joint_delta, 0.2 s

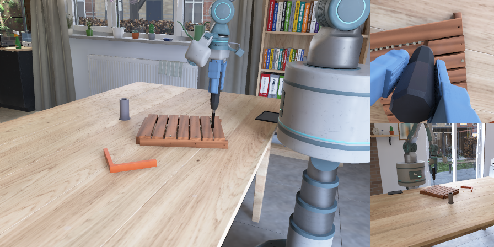R joints -22 29 136 -3 14 28, 382 136 186, 3 0 -100, 6 100 0, 29. Torso joints 285. Base. Camera 65 1122 405, 37 -87 -32, -92 -40 3

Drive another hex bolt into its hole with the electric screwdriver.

R498483499501518500471 B500500500
